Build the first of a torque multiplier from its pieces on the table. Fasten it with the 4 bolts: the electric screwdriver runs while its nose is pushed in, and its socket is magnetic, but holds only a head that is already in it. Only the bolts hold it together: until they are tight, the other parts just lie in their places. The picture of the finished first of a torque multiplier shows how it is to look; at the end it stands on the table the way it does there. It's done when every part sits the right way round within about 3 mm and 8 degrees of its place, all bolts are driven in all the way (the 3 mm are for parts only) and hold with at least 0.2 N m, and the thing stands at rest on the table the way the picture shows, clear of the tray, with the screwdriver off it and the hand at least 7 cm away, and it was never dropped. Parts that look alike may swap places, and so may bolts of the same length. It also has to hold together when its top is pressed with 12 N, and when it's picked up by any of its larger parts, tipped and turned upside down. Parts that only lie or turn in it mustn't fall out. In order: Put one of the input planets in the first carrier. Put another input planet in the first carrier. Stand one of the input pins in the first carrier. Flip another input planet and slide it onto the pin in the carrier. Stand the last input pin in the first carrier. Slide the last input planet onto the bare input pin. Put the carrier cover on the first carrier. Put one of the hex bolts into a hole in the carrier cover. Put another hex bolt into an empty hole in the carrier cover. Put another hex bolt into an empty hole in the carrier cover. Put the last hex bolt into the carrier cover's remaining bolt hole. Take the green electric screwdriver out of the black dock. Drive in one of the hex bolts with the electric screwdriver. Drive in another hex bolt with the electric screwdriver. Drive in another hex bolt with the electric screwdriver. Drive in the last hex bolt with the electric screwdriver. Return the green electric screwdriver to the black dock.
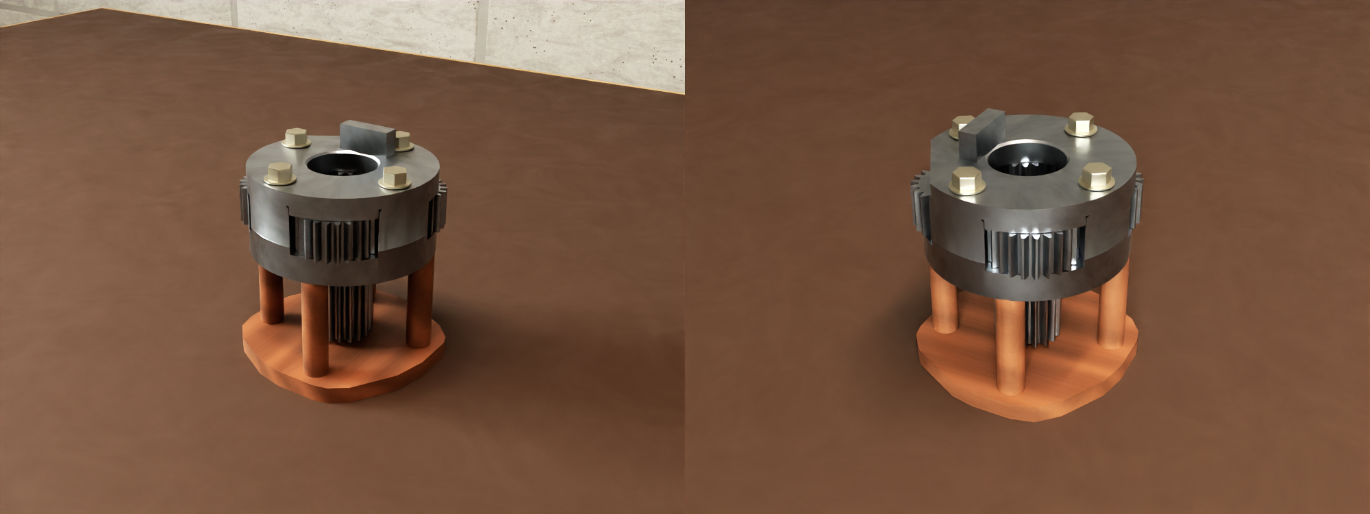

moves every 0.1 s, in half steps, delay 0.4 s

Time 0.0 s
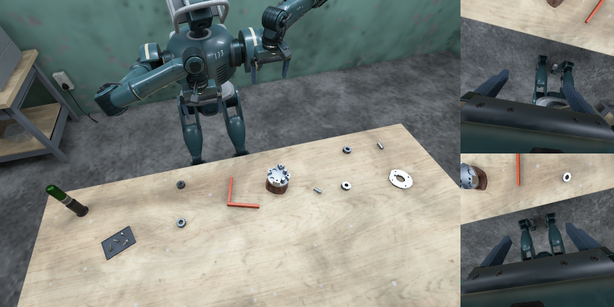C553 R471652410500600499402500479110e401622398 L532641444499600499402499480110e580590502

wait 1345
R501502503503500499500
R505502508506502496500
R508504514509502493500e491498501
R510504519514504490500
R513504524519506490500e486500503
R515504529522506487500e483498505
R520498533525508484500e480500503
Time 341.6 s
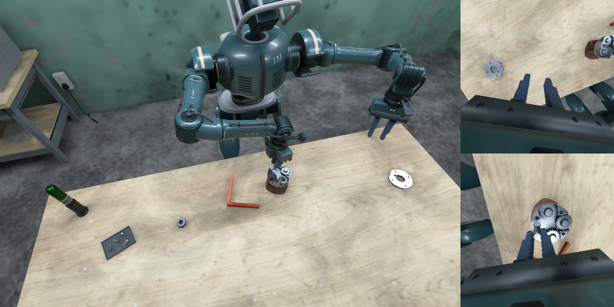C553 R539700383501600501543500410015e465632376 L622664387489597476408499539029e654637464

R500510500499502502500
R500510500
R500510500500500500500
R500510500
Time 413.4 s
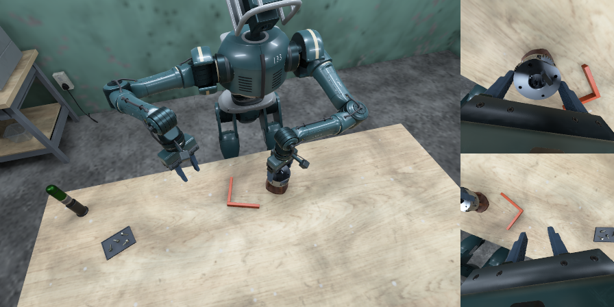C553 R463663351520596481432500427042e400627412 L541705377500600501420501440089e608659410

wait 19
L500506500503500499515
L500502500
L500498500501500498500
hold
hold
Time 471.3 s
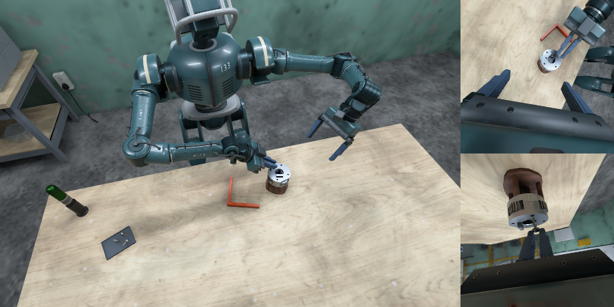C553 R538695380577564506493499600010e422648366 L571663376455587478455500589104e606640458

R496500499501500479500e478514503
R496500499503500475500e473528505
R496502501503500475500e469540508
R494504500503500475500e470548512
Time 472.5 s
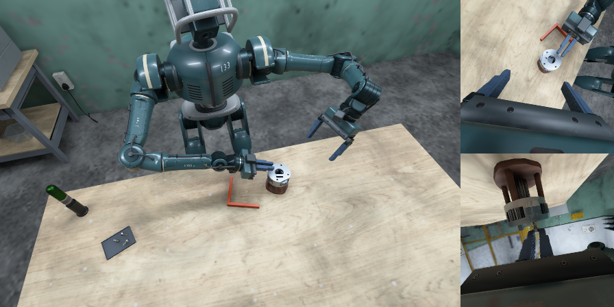C553 R535697380596528508492499600010e409667372 L571663376455587478455500589104e606639458

R500502500
hold
hold
R500500500500500500514
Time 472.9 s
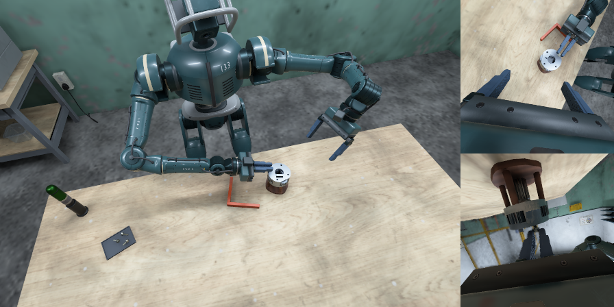C553 R535698380597522508492498600010e408669373 L571663376455587478455500589104e606639458

R500500500500500500507
hold
hold
hold
R500498500
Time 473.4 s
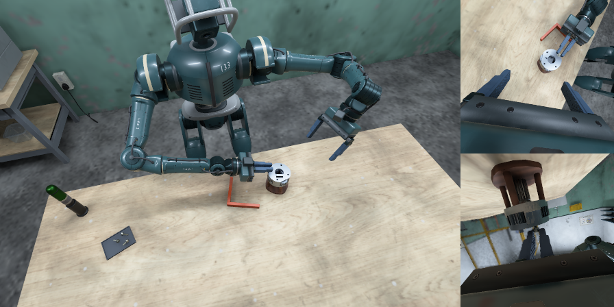C553 R535698380597522508492498600020e408670373 L571663376455587478455500589104e606639458

hold
hold
hold
hold
hold
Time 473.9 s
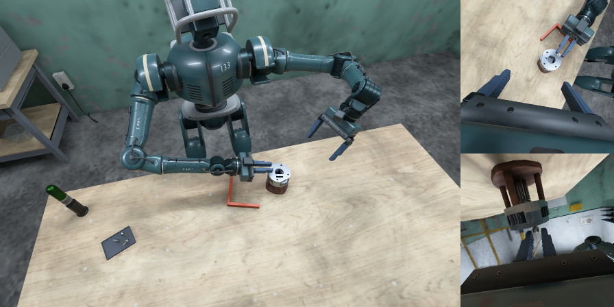C553 R535698380597522508492498600017e408669373 L571663376455587478455500589104e606639458

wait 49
R498492499
R494480500
R477462498
R457444495502502501515
R442446489518506504500
R434468482545510512500
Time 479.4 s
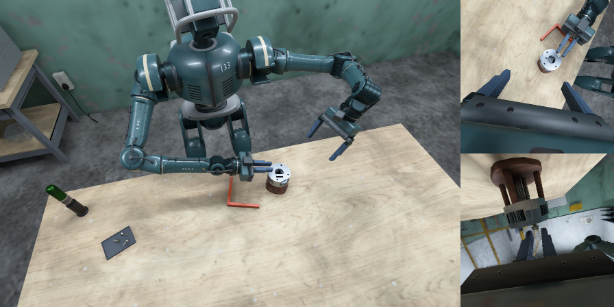C553 R534696380597522508492498600017e407668373 L571663376455587478455500589104e606639458

R435488478561514518500
R443498475569518521500
R448502474571522522500
R448504474569526521500e490396498
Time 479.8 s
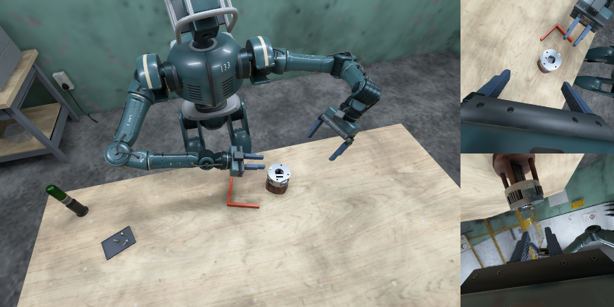C553 R522686378597525507497482598032e395657371 L571663376455586478455500589104e606639458

R448504474567528520500
R448504474567528520500
R448504474567530520500e519398513
R448506474567532520500e508424518
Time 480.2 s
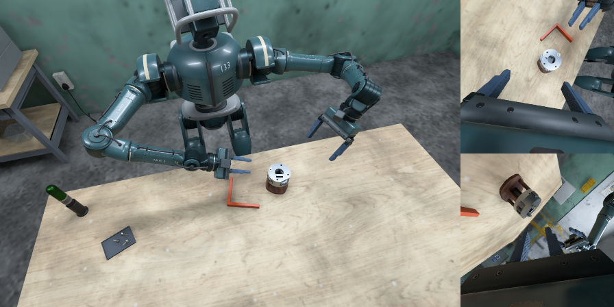C553 R510685372593536508519435574032e390634369 L571663376455586478455500589104e606639458

R449508477563532521500e504442518
R454506479555532518500e500456517
R458508480551530517500e489476513
R457508482551530517500e474494512
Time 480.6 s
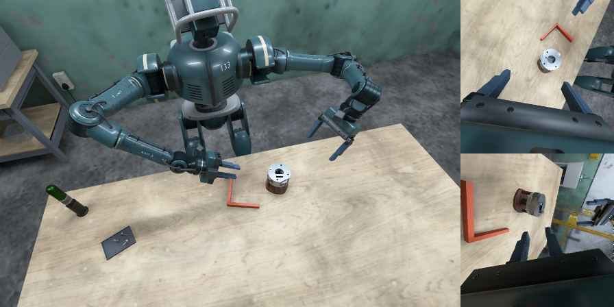C553 R498686366589545508542413526032e393612372 L571664376455587478455500589104e606639458

R456508480550534516500e468500512
R456508480550536516500e467502514
R456510480551538519500e469504514
R454510479553540519500e472506513
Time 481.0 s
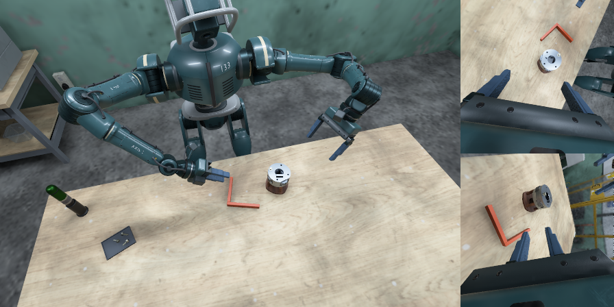C553 R488688361584554508554419479032e390607375 L571663376455586478455500589104e606639458

R451510478553544517500e472504513
R449514477553548519500e474506514
R449516477553550519500e476508513
R447516476554552520500e477508511
